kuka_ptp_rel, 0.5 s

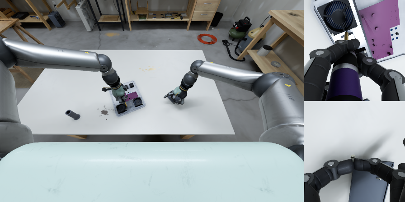R joints 71 39 -93 88 -69 -1 88, 503 -174 72, -12 22 -97, 67 74 9, 0, tips 0 -9 128, 23 77 145, 0 5 130, -23 78 145. L joints 100 38 -125 108 -57 -4 -23, 502 201 136, 7 -3 -100, 100 -1 7, 24, tips 0 9 144, 23 -2 147, 0 -33 146, -23 10 140. Torso joints 800. Base. Head 0 60. Camera 123 0 749, 50 0 -87, 0 -100 0

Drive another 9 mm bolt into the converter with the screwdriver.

R: PTP_REL {A1 -10.67, A2 13.34, A3 9.32, A4 13.90, A5 13.08, A6 -0.63, A7 31.31}
R: GRIP(0.3)
L: PTP_REL {A1 -0.02, A2 0.19, A3 0.03, A4 0.21, A5 -0.06, A6 -0.12, A7 -0.01}
L: GRIP(9.2)
